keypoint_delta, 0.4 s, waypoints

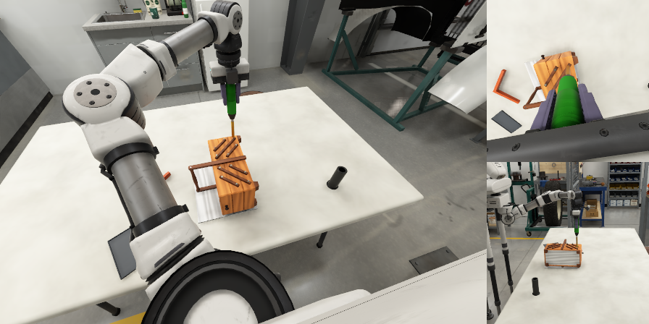R -42 336 569, 0 100 0, 97 0 26, 33. Base. Head -16 49. Camera 668, 0 76 65, 100 0 0

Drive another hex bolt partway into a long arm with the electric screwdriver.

R501503500509499502490499497 B500500500 E500500
